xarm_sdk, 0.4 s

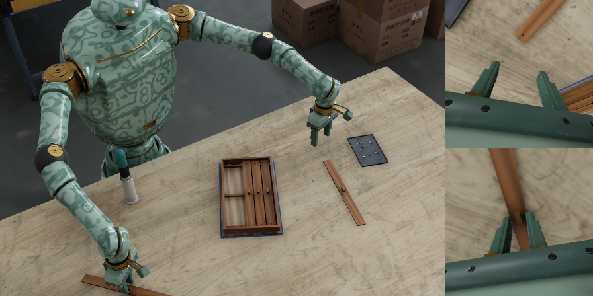R 604 -441 26, 0 0 -100, 49 -87 0, 24. L 655 356 99, 0 -2 -100, 3 -100 2, 60. Base. Camera 1458 -771 1374, -55 47 -69, 69 73 -5
right.set_servo_cartesian([604.5, -440.7, 25.8, -179.9, 0.2, 29.2])
right.set_gripper_position(183)
left.set_servo_cartesian([655.0, 356.1, 98.6, 179.0, 0.2, 1.6])
left.set_gripper_position(462)
base.move(0.0, 0.0, 0.0)

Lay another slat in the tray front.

right.set_servo_cartesian([605.1, -440.9, 17.8, -180.1, 0.1, 29.2])
left.set_servo_cartesian([654.9, 355.9, 98.7, 179.0, 0.3, 1.6])
base.move(0.0, -0.1, 0.0)
